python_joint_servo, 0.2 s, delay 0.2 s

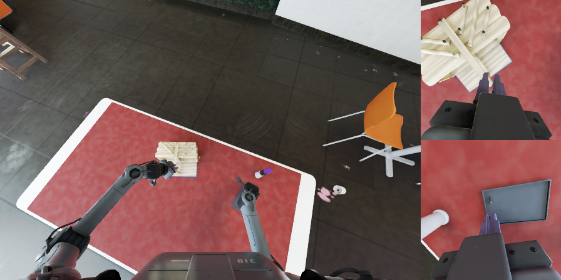R joints -20 -9 0 80 32 -55 97, 235 -248 45, -1 -15 -99, -79 60 -8, 2. L joints -2 41 -30 101 -47 -41 39, 369 217 194, 24 -24 -94, -74 -68 -1, 13. Torso joints 702. Base. Head 0 69. Camera 216 0 1049, 36 0 -93, 0 -100 0
right.servo_j([-0.354, -0.164, 0.001, 1.393, 0.553, -0.965, 1.700])
right.gripper.move(0.002)
left.servo_j([-0.028, 0.708, -0.530, 1.754, -0.814, -0.715, 0.680])
left.gripper.move(0.013)
torso.move(0.702)
base.move(0.000, 0.000, 0.000)
head.move(-0.001, 1.200)

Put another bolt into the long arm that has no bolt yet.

right.servo_j([-0.596, -0.152, -0.044, 1.687, 0.195, -0.585, 1.833])
right.gripper.move(0.001)
left.servo_j([-0.054, 0.769, -0.528, 1.901, -0.712, -0.559, 0.475])
head.move(0.001, 1.199)
